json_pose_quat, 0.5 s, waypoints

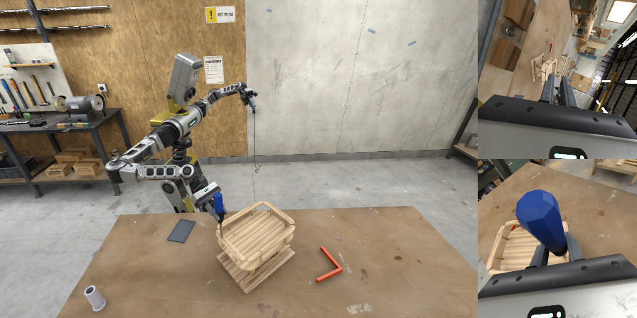R 471 -527 325, 72 -34 -61, -42 -91 0, 32. L 410 275 490, 59 -69 -42, 27 -32 91, 13. Base. Camera 739 -1111 944, -26 82 -51, 96 28 -4
{"right": {"position": [0.471, -0.527, 0.325], "rotation": [0.097, 0.876, -0.192, 0.432], "gripper": 0.032}, "left": {"position": [0.410, 0.275, 0.490], "rotation": [0.505, 0.792, 0.290, 0.185], "gripper": 0.013}, "base": [0.000, 0.000, 0.000]}

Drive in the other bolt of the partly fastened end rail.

{"right": {"position": [0.483, -0.533, 0.375], "rotation": [0.099, 0.874, -0.194, 0.434], "gripper": 0.022}}
